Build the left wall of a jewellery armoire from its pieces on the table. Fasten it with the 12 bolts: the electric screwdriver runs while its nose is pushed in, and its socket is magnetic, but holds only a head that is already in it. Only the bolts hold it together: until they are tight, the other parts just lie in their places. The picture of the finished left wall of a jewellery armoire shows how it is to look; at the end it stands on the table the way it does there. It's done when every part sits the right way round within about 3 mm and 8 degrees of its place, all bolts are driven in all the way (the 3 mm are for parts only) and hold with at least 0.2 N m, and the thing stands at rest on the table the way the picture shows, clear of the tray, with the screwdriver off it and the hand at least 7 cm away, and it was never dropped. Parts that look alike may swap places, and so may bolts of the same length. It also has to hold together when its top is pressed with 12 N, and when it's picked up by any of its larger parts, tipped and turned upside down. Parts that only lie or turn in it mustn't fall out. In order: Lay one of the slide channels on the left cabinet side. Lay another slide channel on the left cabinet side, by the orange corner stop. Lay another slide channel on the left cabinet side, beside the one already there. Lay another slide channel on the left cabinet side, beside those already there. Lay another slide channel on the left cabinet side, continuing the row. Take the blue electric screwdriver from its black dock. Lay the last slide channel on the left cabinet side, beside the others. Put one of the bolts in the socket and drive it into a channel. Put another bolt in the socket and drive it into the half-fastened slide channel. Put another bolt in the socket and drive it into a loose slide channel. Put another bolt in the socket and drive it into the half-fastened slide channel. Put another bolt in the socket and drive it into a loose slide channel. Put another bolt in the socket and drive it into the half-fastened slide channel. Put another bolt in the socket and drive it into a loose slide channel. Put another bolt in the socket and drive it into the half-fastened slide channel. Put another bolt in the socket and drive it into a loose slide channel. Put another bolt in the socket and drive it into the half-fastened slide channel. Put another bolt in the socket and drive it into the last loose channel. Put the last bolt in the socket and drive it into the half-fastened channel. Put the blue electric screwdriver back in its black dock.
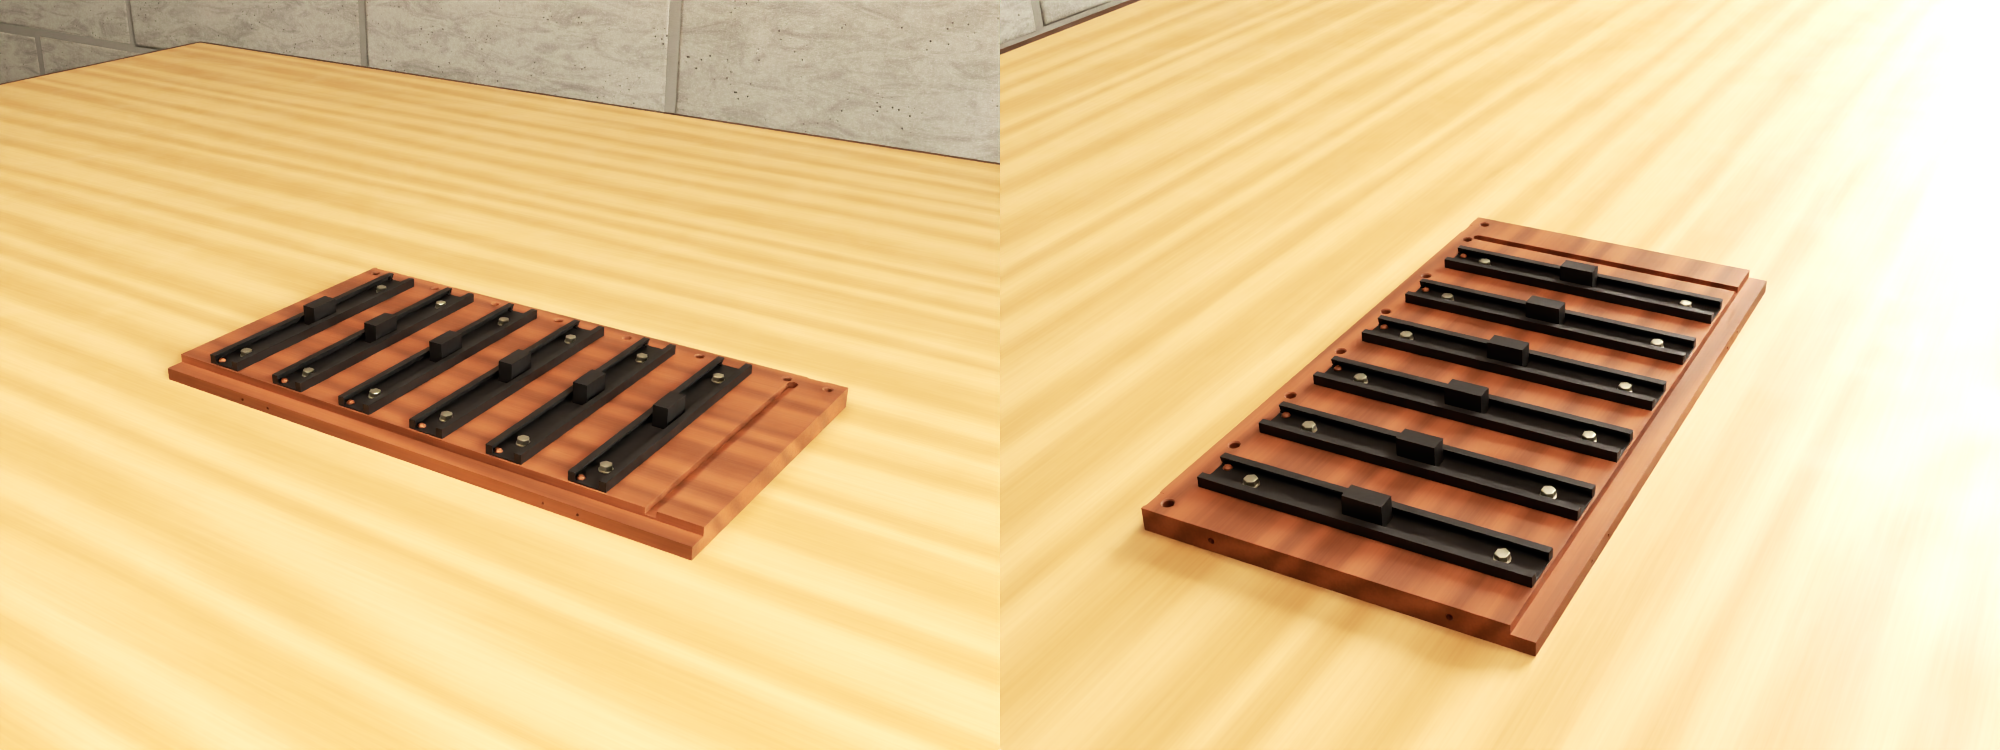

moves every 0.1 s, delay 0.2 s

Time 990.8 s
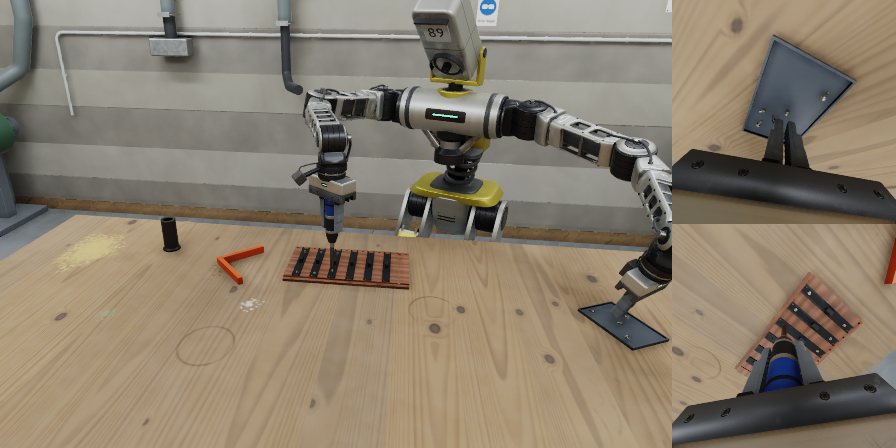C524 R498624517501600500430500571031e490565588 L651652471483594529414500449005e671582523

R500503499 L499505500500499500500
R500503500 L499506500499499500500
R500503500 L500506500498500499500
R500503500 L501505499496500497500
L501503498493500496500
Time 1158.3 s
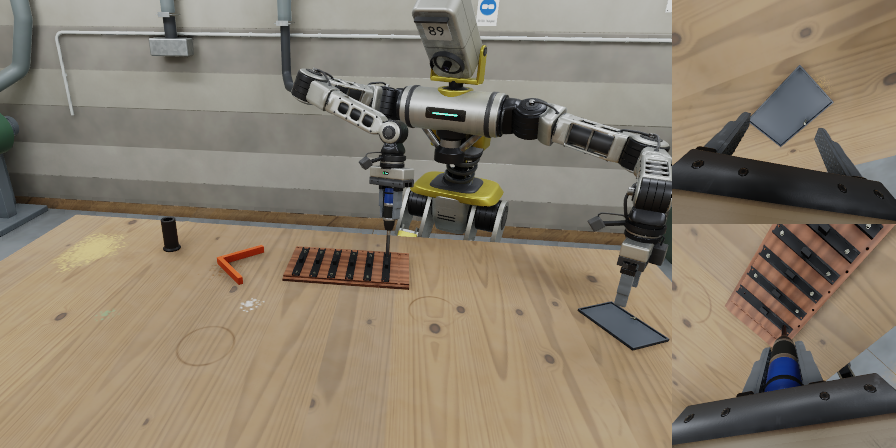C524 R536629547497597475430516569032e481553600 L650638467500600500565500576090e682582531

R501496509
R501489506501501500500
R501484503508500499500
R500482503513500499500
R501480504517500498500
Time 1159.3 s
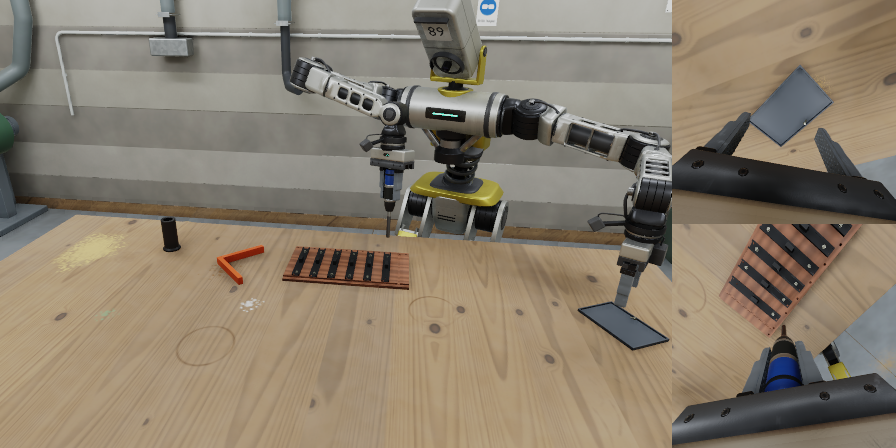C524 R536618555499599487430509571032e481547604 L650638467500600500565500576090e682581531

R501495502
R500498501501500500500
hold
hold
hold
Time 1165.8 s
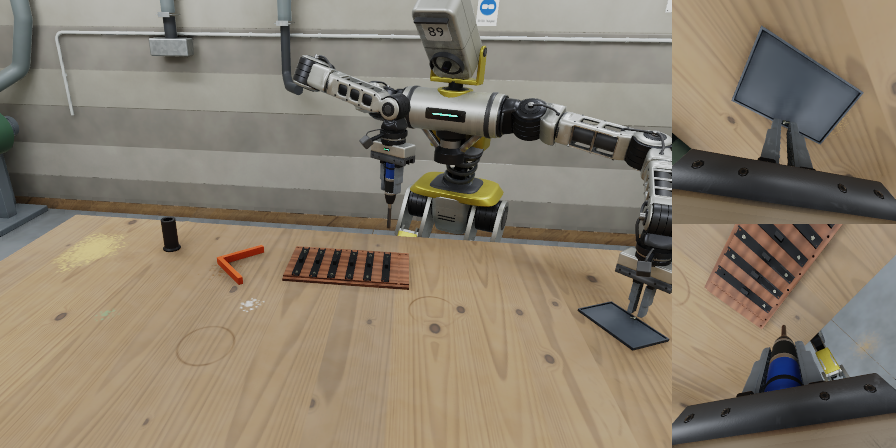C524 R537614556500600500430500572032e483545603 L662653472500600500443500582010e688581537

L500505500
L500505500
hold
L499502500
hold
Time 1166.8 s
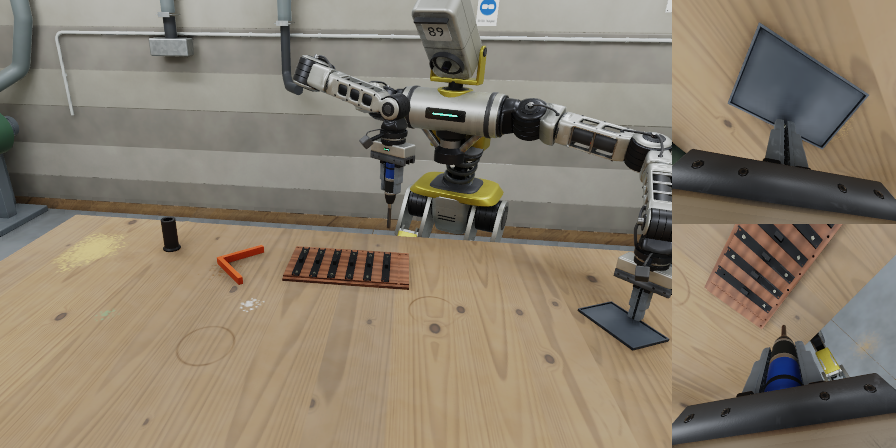C524 R537614556500600500430500572032e483545603 L662656472500600500443500582003e688582537

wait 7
L500500500
L500499500
L498497499
L495494499
L491496500
L489499500
L492502500
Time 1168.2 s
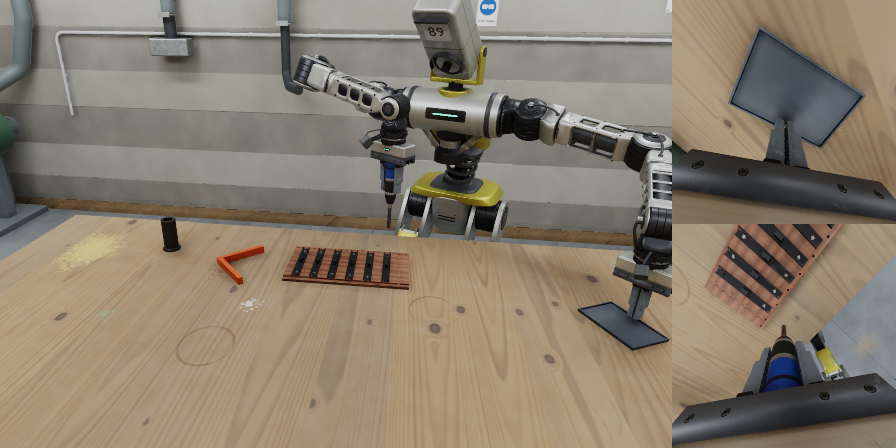C524 R537614556500600500430500572032e483545603 L661654472500600500443500582002e688582537

L496504500
L499505500
L500504500
hold
L500501500500501500515
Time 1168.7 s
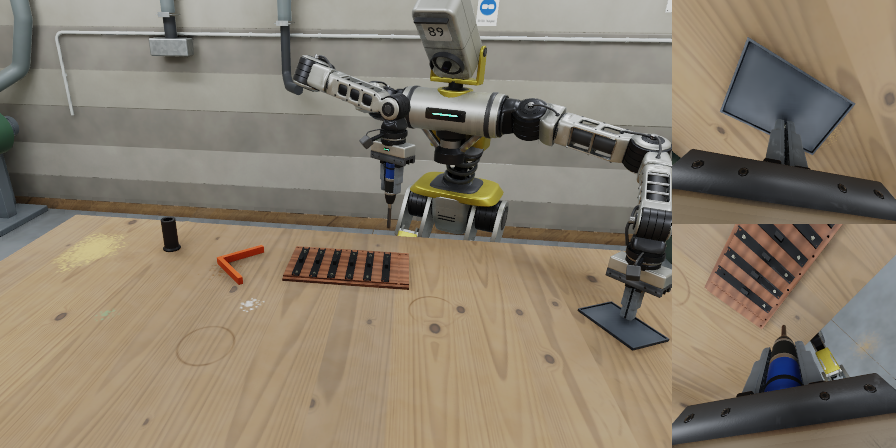C524 R537614556500600500430500572032e483545603 L658655472500600500443500582002e687583536

L500501500500501500507
L500501500500500500500
hold
hold
hold
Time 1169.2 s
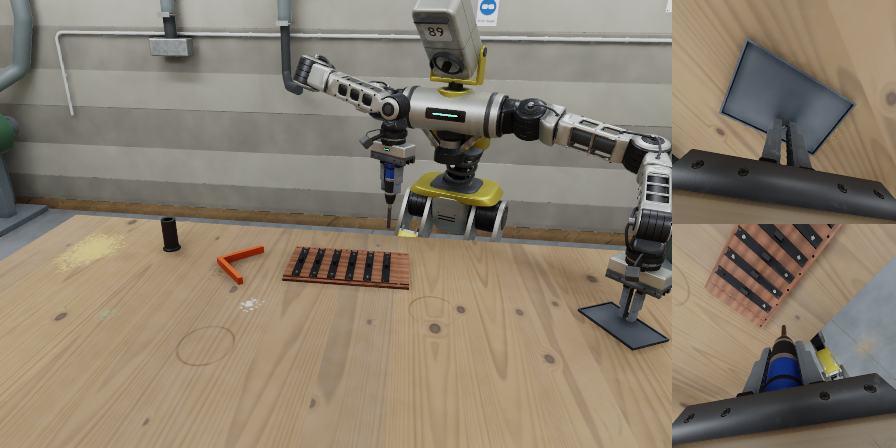C524 R537614556500600500430500572032e483545603 L658656472500600500444500583009e687583536

hold
hold
hold
hold
hold
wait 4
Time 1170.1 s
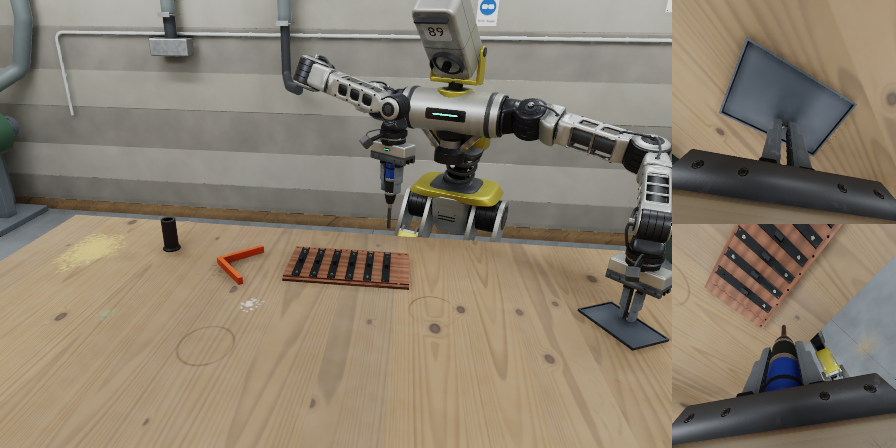C524 R537614556500600500430500572032e483545603 L658656472500600500444500583009e687583536

hold
hold
hold
hold
hold
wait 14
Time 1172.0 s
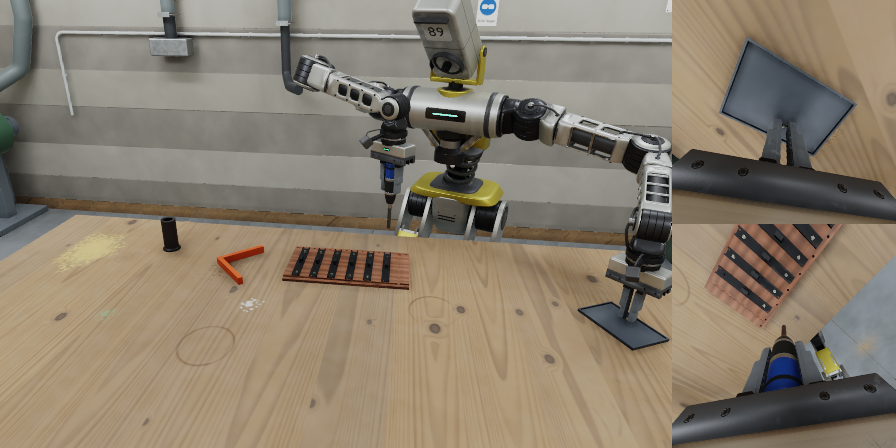C524 R537614556500600500430500572032e483545603 L658656472500600500444500583009e687583536

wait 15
L500499500
L500496500500498500500
L500493501500494500500
L500492502500486500500
L500493502501476500500
L499496502502465500500
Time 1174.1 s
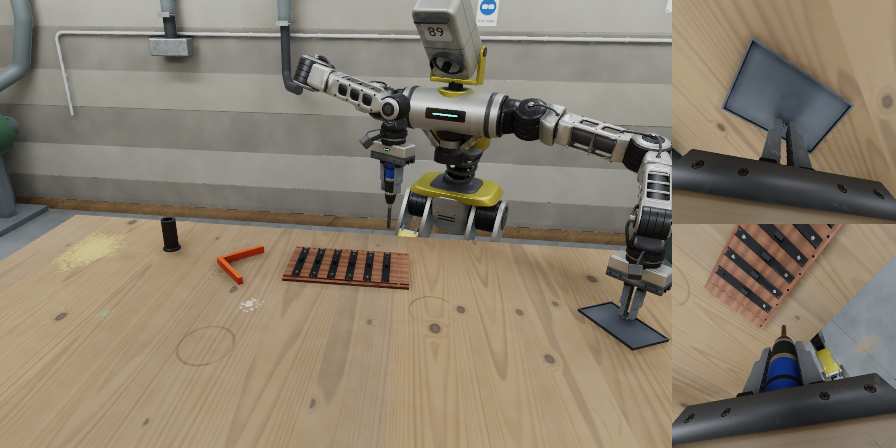C524 R537614556500600500430500572032e483545603 L658654472500600500438500579009e687583536

L498499502502459501500
L497501503501456500500
L498501503501455500500
L498501503502455500500e499497499
L498501502502456500500
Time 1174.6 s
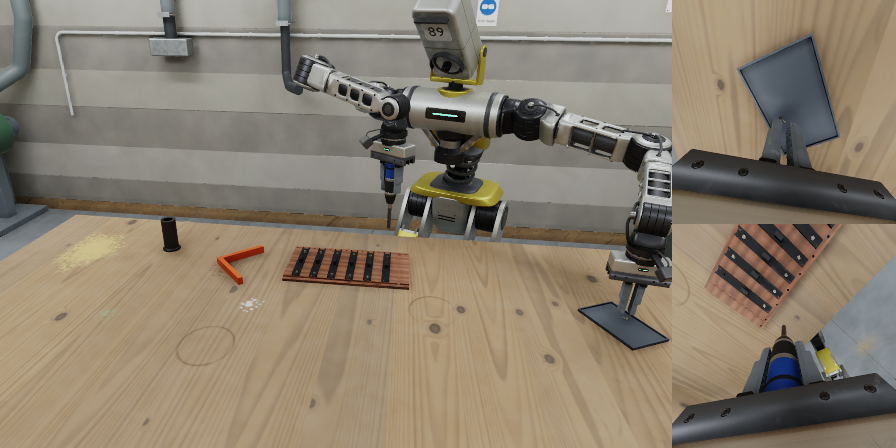C524 R537614556500600500430500572032e483545603 L657653474499600502402499522009e687582536

L498501502502459499500
L499501502502465499500
L499500501501475500500
L500500501501485500500
L500500501501493500500
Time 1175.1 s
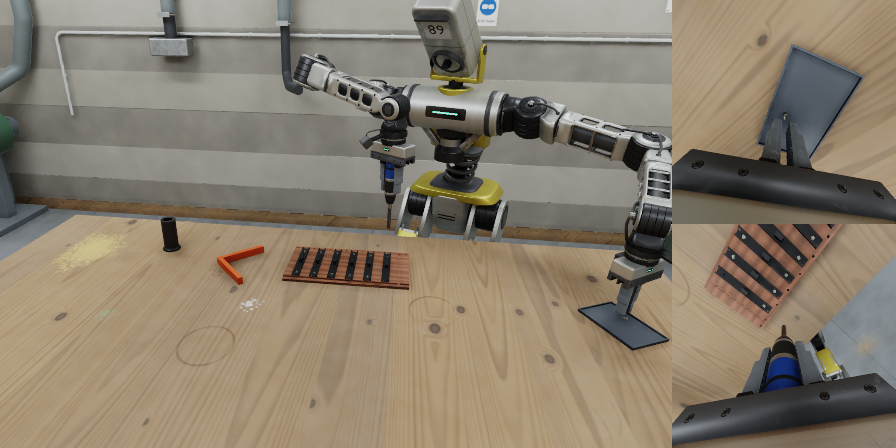C524 R537614556500600500430500572032e483545602 L656653475498600504413500452009e687582536

hold
hold
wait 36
L500502500
L500504500500499500500
L500506500
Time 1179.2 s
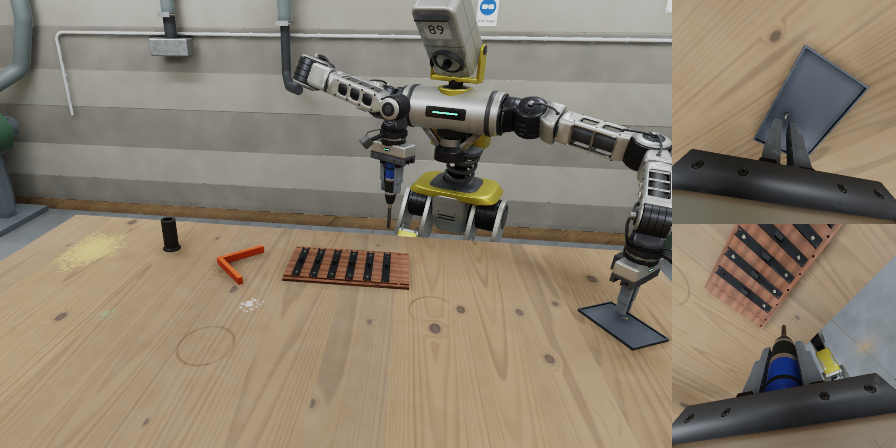C524 R537614556500600500430500572032e483544602 L656653475497600505417500444009e687582536

L500507499
L500507499
L500505500
L500503500
L500502500
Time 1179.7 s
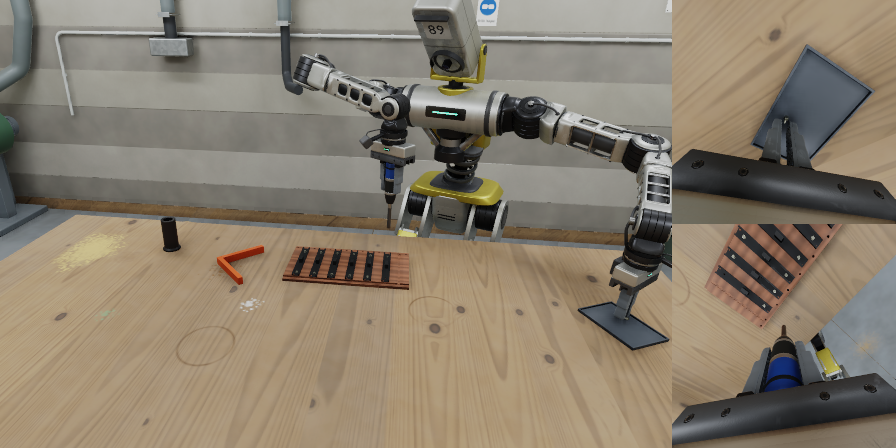C524 R537614556500600500430500572032e483544602 L656656474497600505418500443009e686583536

hold
L500502500500500500497
hold
L500502500500500500497
hold
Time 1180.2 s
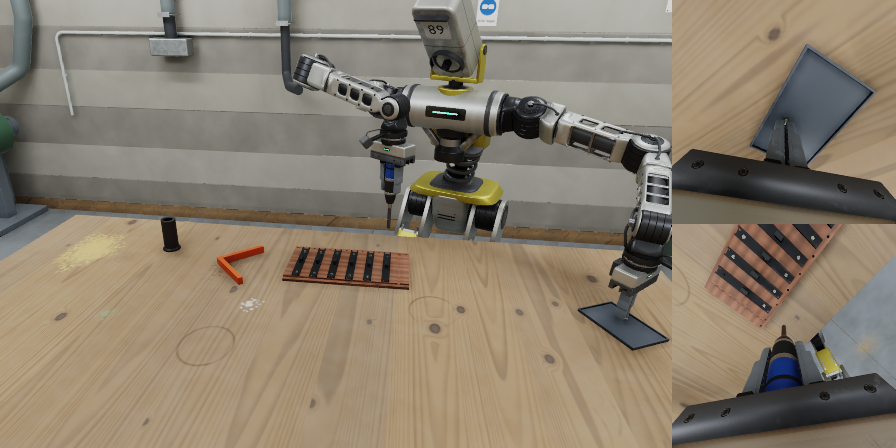C524 R537614556500600500430500572032e483544602 L656657474497600504418500443002e686583535

hold
hold
hold
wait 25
R500498498 L500501501
R498496494 L500497501
